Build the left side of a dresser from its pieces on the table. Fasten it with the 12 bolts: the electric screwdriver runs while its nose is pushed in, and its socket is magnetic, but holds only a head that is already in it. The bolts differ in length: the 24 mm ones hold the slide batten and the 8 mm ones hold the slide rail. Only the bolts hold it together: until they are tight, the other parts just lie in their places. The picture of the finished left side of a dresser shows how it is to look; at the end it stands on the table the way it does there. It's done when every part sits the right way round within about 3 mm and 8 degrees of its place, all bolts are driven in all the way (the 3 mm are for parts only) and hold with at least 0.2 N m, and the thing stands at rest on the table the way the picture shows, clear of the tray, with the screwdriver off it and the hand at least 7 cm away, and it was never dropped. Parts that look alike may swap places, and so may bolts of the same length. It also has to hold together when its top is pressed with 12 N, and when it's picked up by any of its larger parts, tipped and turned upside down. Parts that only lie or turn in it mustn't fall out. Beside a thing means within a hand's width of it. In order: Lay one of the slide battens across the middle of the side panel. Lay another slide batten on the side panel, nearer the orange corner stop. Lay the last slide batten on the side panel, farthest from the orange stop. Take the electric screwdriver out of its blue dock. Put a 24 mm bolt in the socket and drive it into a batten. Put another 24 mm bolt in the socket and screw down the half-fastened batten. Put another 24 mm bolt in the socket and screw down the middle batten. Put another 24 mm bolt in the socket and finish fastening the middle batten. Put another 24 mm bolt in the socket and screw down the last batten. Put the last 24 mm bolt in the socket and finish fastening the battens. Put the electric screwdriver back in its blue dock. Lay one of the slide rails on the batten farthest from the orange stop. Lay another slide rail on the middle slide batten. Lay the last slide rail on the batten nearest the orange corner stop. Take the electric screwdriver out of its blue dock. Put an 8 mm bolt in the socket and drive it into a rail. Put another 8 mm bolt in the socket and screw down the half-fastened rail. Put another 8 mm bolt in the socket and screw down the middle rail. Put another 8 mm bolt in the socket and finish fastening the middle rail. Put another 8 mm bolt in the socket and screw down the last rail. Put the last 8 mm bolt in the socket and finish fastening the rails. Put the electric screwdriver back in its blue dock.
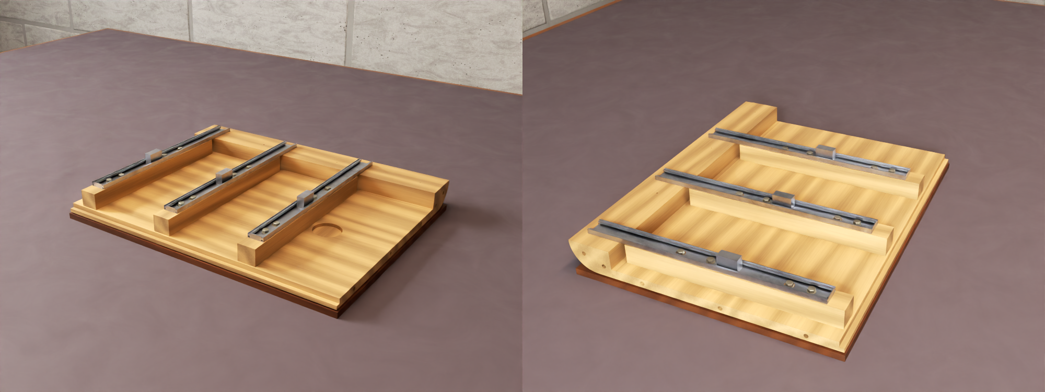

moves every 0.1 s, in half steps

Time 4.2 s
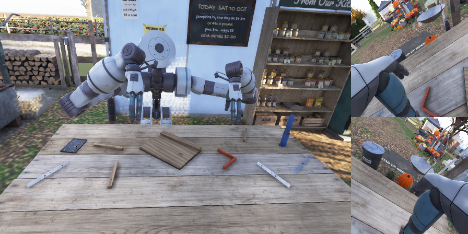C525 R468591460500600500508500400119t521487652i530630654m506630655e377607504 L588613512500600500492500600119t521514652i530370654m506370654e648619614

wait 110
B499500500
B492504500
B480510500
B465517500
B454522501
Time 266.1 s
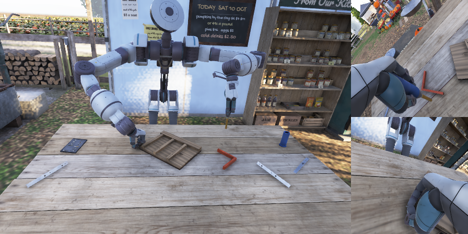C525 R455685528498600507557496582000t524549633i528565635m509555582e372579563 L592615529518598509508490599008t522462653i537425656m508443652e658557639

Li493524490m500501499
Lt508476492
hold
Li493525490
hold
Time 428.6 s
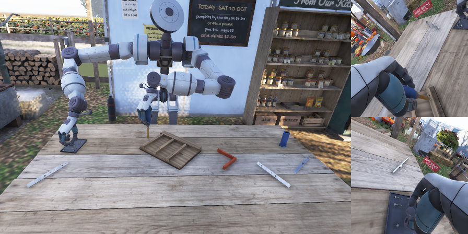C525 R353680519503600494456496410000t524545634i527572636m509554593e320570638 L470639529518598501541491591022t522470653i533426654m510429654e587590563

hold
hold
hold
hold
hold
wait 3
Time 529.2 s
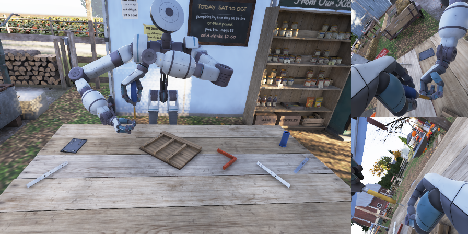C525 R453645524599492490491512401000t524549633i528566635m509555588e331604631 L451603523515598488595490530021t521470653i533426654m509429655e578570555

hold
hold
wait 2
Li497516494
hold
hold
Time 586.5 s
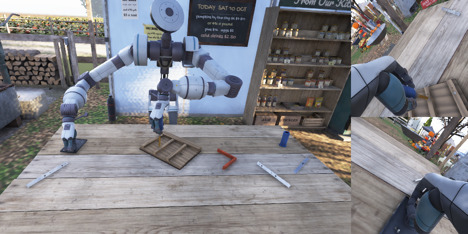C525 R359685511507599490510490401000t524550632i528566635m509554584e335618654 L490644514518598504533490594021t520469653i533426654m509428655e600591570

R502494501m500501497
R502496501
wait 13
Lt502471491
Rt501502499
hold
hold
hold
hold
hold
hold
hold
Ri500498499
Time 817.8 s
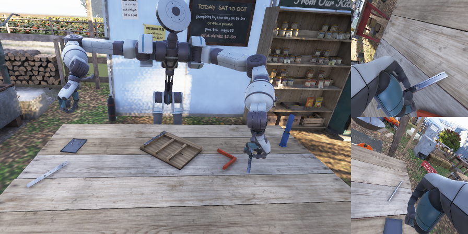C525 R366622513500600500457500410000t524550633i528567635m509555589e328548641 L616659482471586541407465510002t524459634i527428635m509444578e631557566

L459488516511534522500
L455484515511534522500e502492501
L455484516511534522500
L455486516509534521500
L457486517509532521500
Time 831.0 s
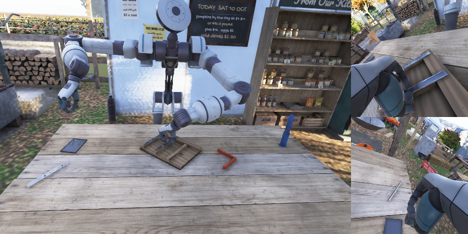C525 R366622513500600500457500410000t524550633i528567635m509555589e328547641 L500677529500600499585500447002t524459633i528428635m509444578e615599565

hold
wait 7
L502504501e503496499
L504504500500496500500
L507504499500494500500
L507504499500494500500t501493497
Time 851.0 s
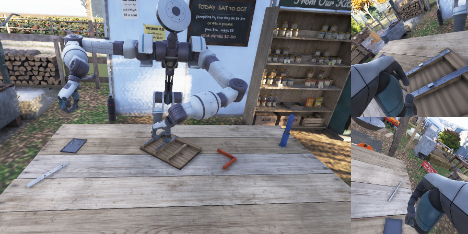C525 R366622513500600500457500410000t524550633i528566635m509555589e328548641 L492663512500600499585500447013t524465634i526418636m508445593e604592555

R505518493504510495500t500486503i498514501m500500503 L522496498501490496500
R510530487506516491500t500478501i497521501m500500504 L536496497502482494500
R513540479508520490500t500480501i497520500 L544494498506476491500
R519552475509524488500t500487500 L556494499506470490500e548476519
R519560473511530487500t500494499 L565494498505464487500
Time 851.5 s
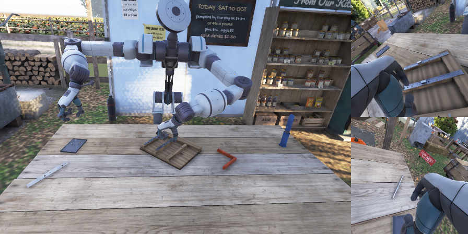C525 R369630510508600505445509417024t524528635i525589635m509555593e329553632 L502662512506600503593496462013t524465634i526418636m508445593e612589558

R519564473512532485500 L572492498505462487500
R520566471512532485500 L571492500504462489500
R520562471512534485500 L571490500504462489500e558472532
R522558472511534487500 L568490501504462489500
R523552470511534489500 L566486501504462489500
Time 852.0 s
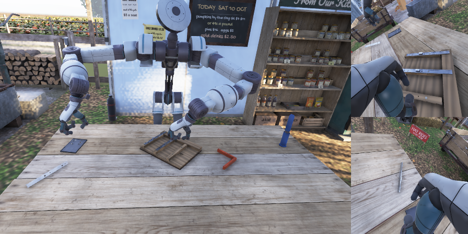C525 R376648502525596511424527441027t524526634i525591635m509555593e333565616 L522659512515598512599485499013t524465634i526418636m508445593e627582566

R524548467510536491500 L566486501504460491500
R525540465510536496500 L566484501502460490500e552470536
R524532467511536500500e530538435 L568488503502460490500
R523524468512536503500 L565486504501462492500
R521516468511536504500 L566480502499462493500
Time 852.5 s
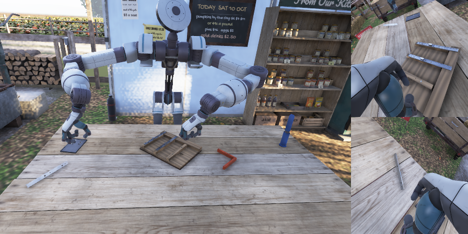C525 R382656494532594511411534469027t524526634i525591635m509555593e340575601 L537656513517597519593478530013t524465634i526418636m508445593e639575576

R521518468512536507500 L565484504499460493500
R520514465510536508500 L566482501499460493500
R519512464506536511500 L565482500499460493500
R514510465505536515500 L565482500499460493500e539476543
R510506463504534517500e544518438 L565480500498460495500
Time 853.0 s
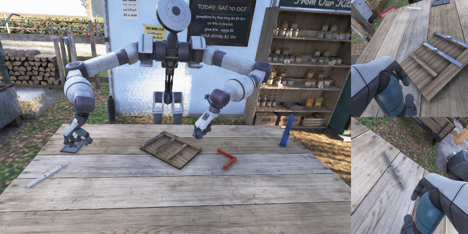C525 R387660485527596508404527505027t524526634i525591635m509555593e350584585 L556651514515596524572473563013t524465634i526418636m508445593e650570588

R508504462502534518500 L564476502495462496500
R504500463500532522500 L564476502493462495500
R503500465499532523500 L562476501493460495500
R501498464499530523500 L562474501493460497500
R501500464498528521500 L562470501493460497500
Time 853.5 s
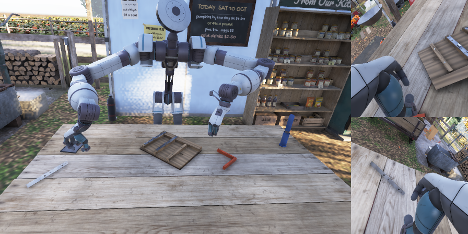C525 R387660475511599502406510532027t524526634i525591635m509555593e362587571 L572644515509597523545475586013t524465634i526418636m508445593e659566602

R502500468499524519500 L561466505491462496500e529478552
R501502475500520515500 L557464508490462498500
R500502483499516513500 L556464510490462498500
R500502489499510508500 L559466508487462499500
L557462508486462499500
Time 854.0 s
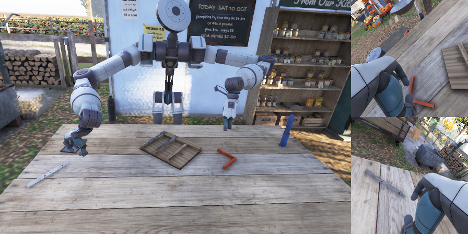C525 R387660470501600500411501546027t524526634i525591635m509555593e372590563 L585636516504599517516483597013t524465634i526418636m508445593e666562616

R499498497499502502500 L556464510486462499500
L555460509485464500500
R500500500 L553460508485466500500
L546464508487470499500
L538470507489474500500
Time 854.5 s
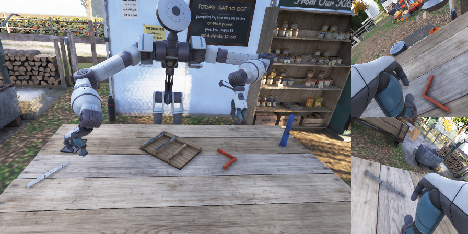C525 R387660470500600500411500546027t524526634i525591635m509555593e372590562 L600625518500600503482497598013t524465634i526418636m508445593e670559630

L526478504492482499500
L519486501496488500500
L509494499498494499500
L503498499
hold
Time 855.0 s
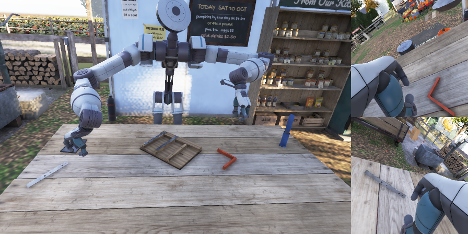C525 R387660470500600500411500546027t524526634i525591635m509555593e372590562 L603623518500600500474500597013t524465634i526418636m508445593e671559633

hold
hold
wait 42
R496502499
R487508495
R474518490
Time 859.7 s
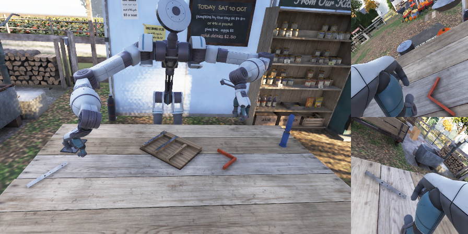C525 R385661469500600500411500546027t524526634i525591635m509555593e372590562 L603623518500600500475500597013t524465634i526418636m508445593e671559633

R457528483e504500495
R442536477
R427542473500502500500
R417548471
R417548471
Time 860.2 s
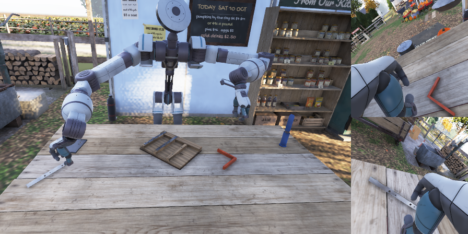C525 R370670463501600501412500547027t524526634i525591635m509555593e376591560 L603623518500600500475500597013t524465634i526418636m508445593e671559633

R423544472497502501500
R438540473e533504477
R449534477 Le500492500
R465524486
R477516493
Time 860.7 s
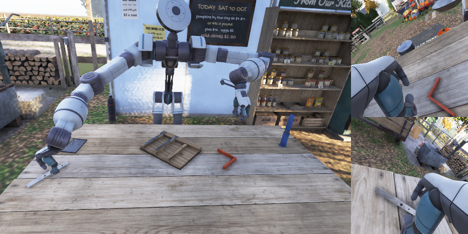C525 R355679457501600501412501548027t524526634i525591635m509555593e385592554 L603623518500600500475500597013t524465634i526418636m508445593e671558633

hold
R496502499
hold
hold
hold
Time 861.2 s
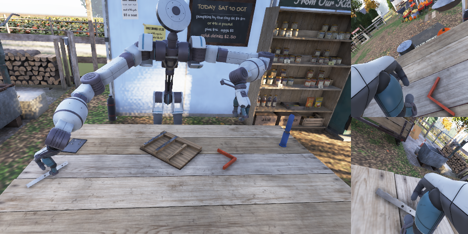C525 R354680457501600500412501548027t524526634i525591635m509555593e386593554 L603623518500600500475500597013t524465634i526418636m508445593e671558633

hold
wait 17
R500502500
R500508500
R501514503
R502516501499500502500
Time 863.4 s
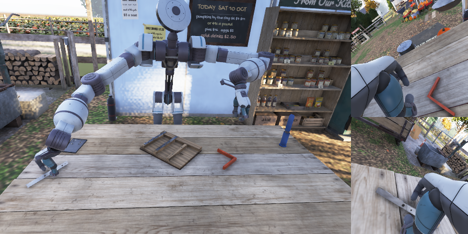C525 R354682457501600500412500548027t524526634i525591635m509555593e386594553 L603623518500600500475500597013t524465634i526418636m508445593e671558633

R500516500
R500514500
R499512502
R503506499
R507502499
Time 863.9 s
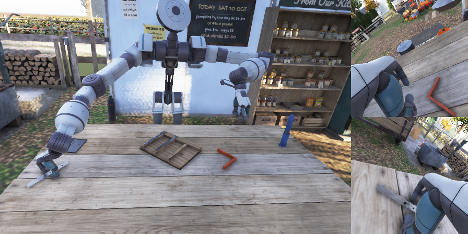C525 R354685457500600500412500548027t524526634i525591635m509555593e388595553 L603623518500600500475500597013t524465634i526418636m508445593e671558633

R510500497
R508500497
R509498495
R509496495
R508494497
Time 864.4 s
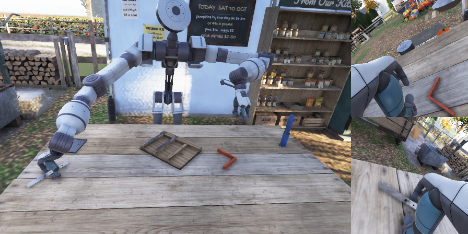C525 R356685456500600500412500548027t524526634i525591635m509555593e389595552 L603623518500600500475500597013t524465634i526418636m508445593e671558633

R508494497
R508496497
R509500495
R507502494
R507502494
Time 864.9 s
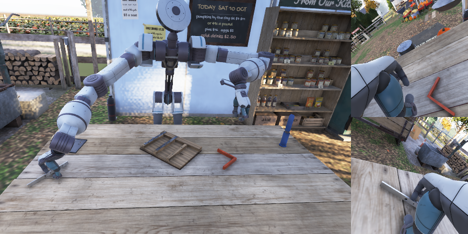C525 R358684455500600500412500548027t524526634i525591635m509555593e391595551 L603623518500600500475500597013t524465634i526418636m508445593e671558633

R506500496
R506500496
R509500495
R509500495
R509500495
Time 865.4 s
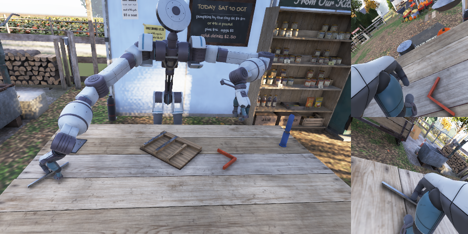C525 R360684454500600500412500548027t524526634i525591635m509555593e393595550 L603623518500600500475500597013t524465634i526418636m508445593e671558633

R509500495
R509500495
R509500495
R509500495
R509498495
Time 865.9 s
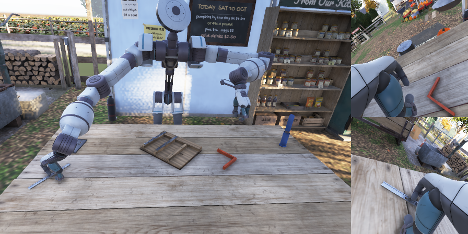C525 R362684452500600500412500548027t524526634i525591635m509555593e395595549 L603623518500600500475500597013t524465634i526418636m508445593e671558633

R505486498
R503476503
R501474520
R500482537
R500486543501500498500
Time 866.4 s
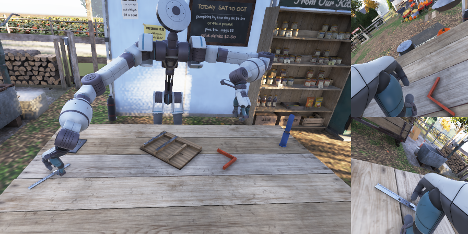C525 R363679457499600499412500548027t524526634i525591635m509555593e387594553 L603623518500600500475500597013t524465634i526418636m508445593e671558633

R499488540e440492537
R500488532
R500494522
R503496510
R500500504
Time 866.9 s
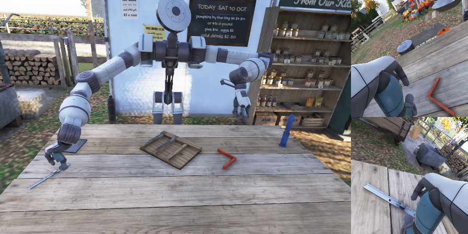C525 R363677463500600500412500548027t524526634i525591635m509555593e377593560 L603623518500600500475500597013t524465634i526418636m508445593e671558633

hold
hold
hold
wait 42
R497502497t500504500i500497500
R489506489500504500500t500507500i501493500
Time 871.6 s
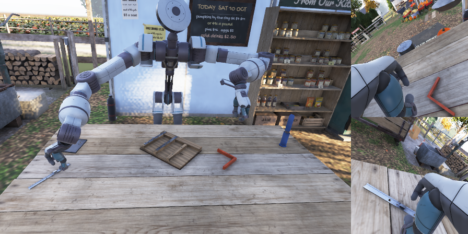C525 R363677463500600500412500548027t524526634i525591635m509555593e377593560 L603623518500600500475500597013t524465634i526418636m508445593e671558633

R481510482500506500500t500510500i501490500
R478512474500508500500t500500499i500499499
R476512473500508500500t500502499i500498499m500500498
R482510480500506500500t501504498i501496498m500499496
R489508489t500508498i501493498
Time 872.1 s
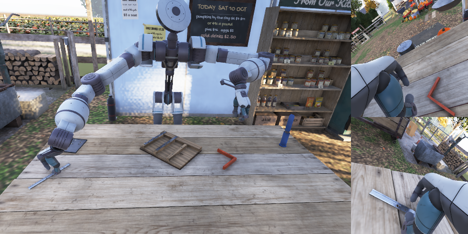C525 R358680458501600500415501553017t524532633i526584634m509555592e387594553 L603623518500600500474500597013t524465634i526418636m508445593e671558633

R495504496t500507498i501493498m500500496
Rt500506499i501495499m500500496
Ri500496499m500500496
Rt500503500i500497500m500500496
Rt499495502i499504503m500500503
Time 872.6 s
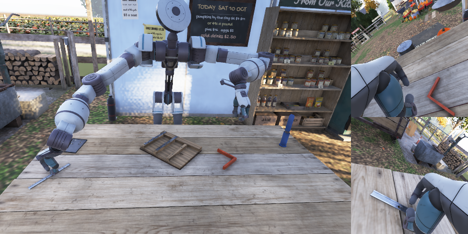C525 R357681457501600500416501554002t525542631i527575632m509554585e388594552 L603623518500600500475500597013t524465634i526418636m508445593e671558633

Ri499505503m500501508
hold
Rt500498501m500500505
hold
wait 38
R500504500
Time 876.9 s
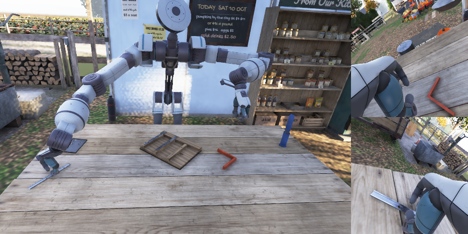C525 R357681457501600500416500554010t524537633i526579635m509554593e388594552 L603623518500600500475500597013t524465634i526418636m508445593e671558633

R497512501
R497518503499500502500
R499518502
R502516501
R500514500
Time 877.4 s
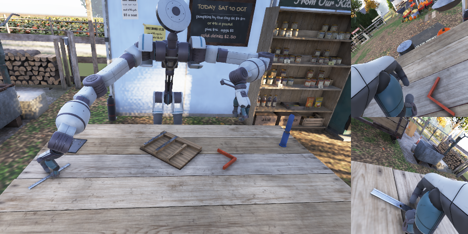C525 R357684457500600500416500554010t524537633i526579635m509554593e390596552 L603623518500600500475500597013t524465634i526418636m508445593e671558633

R500512500
hold
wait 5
R500502500
R500504500
Ri500501501
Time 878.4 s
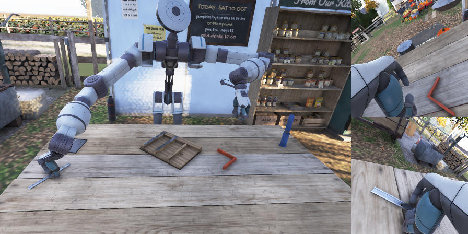C525 R357686457500600500416500554009t524537633i526579635m509554593e391596552 L603623518500600500475500597013t524465634i526418636m508445593e671558633

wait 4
Rt500501500
Rt500504500i500497501
Rt500505500i500496501
Ri500496501
R501504498t500498500i500495500
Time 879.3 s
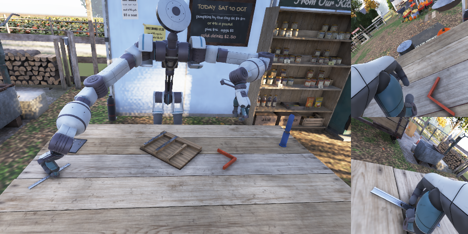C525 R357686457500600500416500554005t524540633i526577635m509554593e391596552 L603623518500600500475500597013t524465634i526418636m508445593e671558633

Ri500495500
Ri500495500
Ri500496501
Rt500503499i500499500
Rt501507498i501497498m500500497
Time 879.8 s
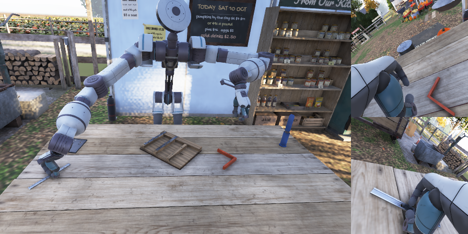C525 R356686457500600500416500554004t524538633i527570635m509554593e391596552 L603623518500600500475500597013t524465634i526418636m508445593e671558633

Rt501510497i501495497m500499496
Rt501508498
Ri501493497m500500496
Rt501508497m500500496
Rm500500496
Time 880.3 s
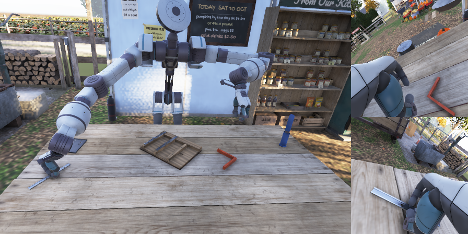C525 R357686457500600500416500554002t524540633i527571635m509554587e391596551 L603623518500600500475500597013t524465634i526418636m508445593e671558633

Rm500500496
Rm500500496
Rm500500496
Rm500500496
Rm500501497
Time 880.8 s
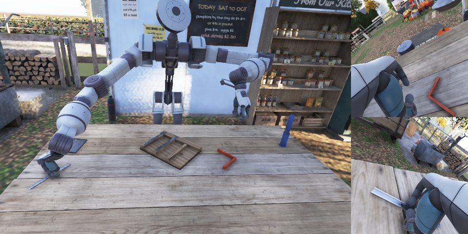C525 R357686457500600500416500554002t524540633i527571635m509554581e391596551 L603623518500600500475500597013t524465634i526418636m508445593e671558633

hold
Rm500502499
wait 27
L500500500
R500502500 L511500504500498500500
L525498508500494500500
R500498500 L542500514500492500500
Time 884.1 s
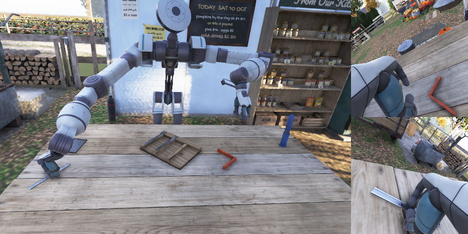C525 R357686457500600500416500554003t524540633i527571635m509556579e391596552 L605623519500600500473500596013t524465634i526418636m508445593e671558635

R500496500 L555500520500490500500
R500488500 L568500525500488500500
R502480501 L581496530500484500500
R501466503 L591498532500482500500
R503456503 L595502531500482500500
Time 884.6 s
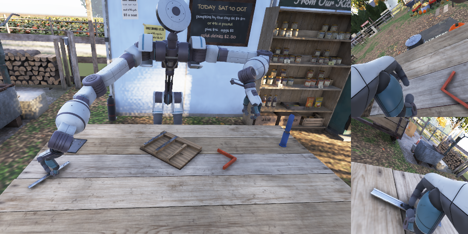C525 R357682457500600500416500553003t524540633i527571635m509556579e388595553 L623622526500600500462500592013t524465634i526418636m508445593e673556650

R514444508501492498500 L595504531500482500500
R533440513502482494500e440472532 L594500533500484500500
R551450518503472493500 L590496534500484500500
R567464522504464491500 L586494532501484498500
R576476526504460489500 L573500527501486498500e497500544
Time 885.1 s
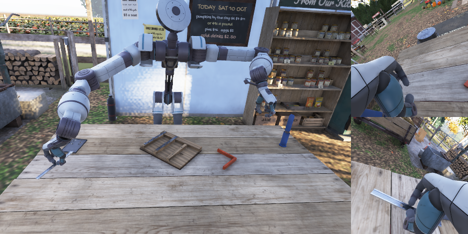C525 R367669461503600501407502537003t524540633i527571635m509556579e374590561 L647622534499600500448500586013t524465634i526418636m508445593e673553665

R576478526504460489500e457486532 L561500520501490498500
R576478526506460490500 L540500514500492500500e497502523
R576470520504460489500e474478522 L527494508
R578484527506460490500 L512508507e500506506
R577472518502460490500e480482518 L506496500499498497500
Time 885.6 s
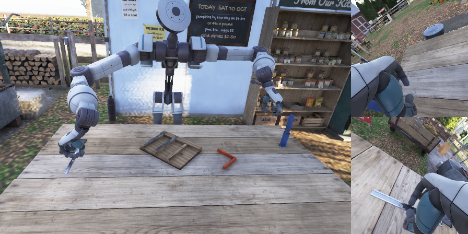C525 R386662467509599506400509503003t524540633i527571635m509556579e365586568 L657621538500600499443500582013t524465634i526418636m508445593e672552671

R578484525504460489500
R576474520504460489500
R577480524504460489500
R579482523504460491500e491490507
R577482522503460493500
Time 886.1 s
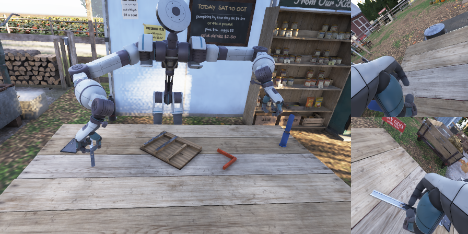C525 R406657474513598513407517469003t524540633i527571635m509556579e361584571 L657622538500600500443500582013t524465634i526418636m508445593e672553671

R577482522501460492500
R575484523501460492500
R574486525500460494500
R577490524500460494500e498494499
R578494525500460496500
